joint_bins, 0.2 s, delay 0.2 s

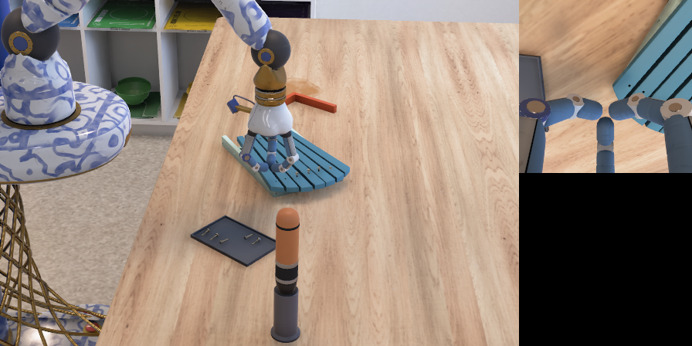R joints 4 40 -4 101 4 39 -39, 533 -57 80, 0 0 -100, 88 48 0, 9, tips 0 -12 133, 11 6 133, -11 6 133. Torso joints 529. Base. Camera 632 -1567 903, -7 87 -48, 100 8 0

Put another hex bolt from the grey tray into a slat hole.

151 122 142 141 113 121 74 16 128 128 128 128 128 128 128 128 128 128 128 128 128
